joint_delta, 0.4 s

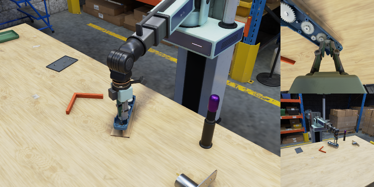R joints -13 82 61 61 0 -82 24, 614 127 65, 1 1 -100, 20 98 1, 15. Torso joints 640. Base. Camera 1170 742 753, -59 -56 -58, -69 73 0

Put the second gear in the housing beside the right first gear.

R501497500500502507499495
